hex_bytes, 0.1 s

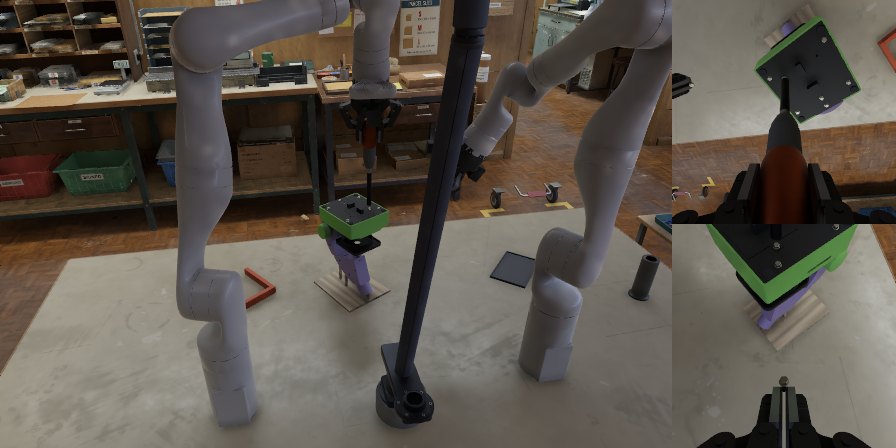R 224 535 1054, -53 85 2, 4 0 100, 2. L 64 368 1046, 1 94 33, -100 1 0, 34. Camera 813, -2 50 87, 100 3 0

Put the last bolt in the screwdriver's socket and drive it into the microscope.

800800800800800800FFF7CA7D278B85F8057E1FFE
